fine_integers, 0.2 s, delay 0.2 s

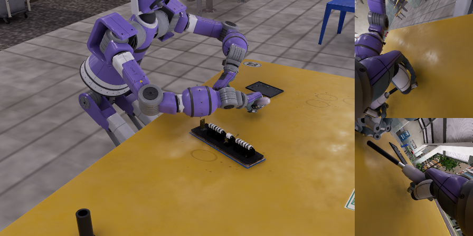R 641 38 17, 41 37 -83, 1 91 41, 0, tips 35 65 102, 20 40 65, 5 40 65, -10 38 58. L 462 58 7, 28 -11 -95, 34 94 0, 0, tips 18 -40 106, 19 -53 107, 7 -45 63, -11 -43 56. Base. Camera 1275 -1522 905, -49 73 -48, 84 54 -3
64050,3800,1656,1330,26663,5686,0,3461,6460,10178,2042,4025,6488,530,3966,6475,-970,3760,5845,46186,5824,679,4822,27959,-810,0,1781,-4041,10612,1922,-5320,10677,664,-4519,6263,-1074,-4303,5567,0,0,0

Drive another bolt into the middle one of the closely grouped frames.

64028,3781,1749,1331,26698,5668,0,3430,6520,10137,2135,4638,5791,502,4753,5950,-994,4346,5423,46191,5844,81,4813,27962,-801,0,1849,-4436,10406,1973,-4932,10494,664,-4444,6280,-1075,-4259,5595,4,13,1
